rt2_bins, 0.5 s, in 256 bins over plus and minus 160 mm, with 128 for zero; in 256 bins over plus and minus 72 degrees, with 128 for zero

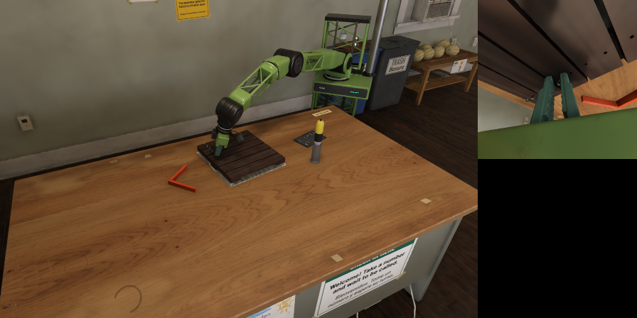R 1149 -361 44, 0 -29 -96, 90 42 -13, 13. Base. Camera 2289 223 876, -77 -32 -56, -38 93 -1

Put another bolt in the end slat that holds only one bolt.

0 115 140 199 127 135 136 213 128 128 128
